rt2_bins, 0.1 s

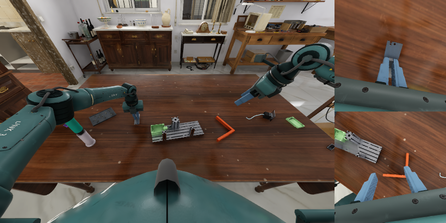R 480 -315 258, 30 30 -91, 70 -71 0, 60. L 590 197 18, 0 0 -100, 14 -99 0, 7. Base. Head 0 45. Camera 111 0 552, 71 0 -71, 0 -100 0

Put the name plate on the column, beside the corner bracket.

0 128 128 128 128 128 128 117 128 128 130 128 128 128 255 128 128 128 128 128
